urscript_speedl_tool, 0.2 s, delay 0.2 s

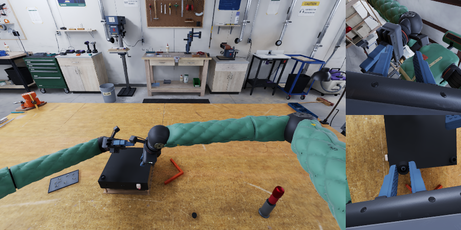R -137 558 467, -42 89 19, -8 -25 96, 21. L -205 482 506, 82 -42 -39, -57 -64 -51, 38. Camera 1569, 0 54 84, 100 0 0

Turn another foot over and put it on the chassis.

speedl(in_tool([-0.039, -0.025, 0.172, 0.35, -0.75, 0.24]), a=5) # right
rq_move(255) # right
speedl(in_tool([-0.001, -0.001, -0.004, 0.00, 0.00, 0.00]), a=5) # left
rq_move(166) # left
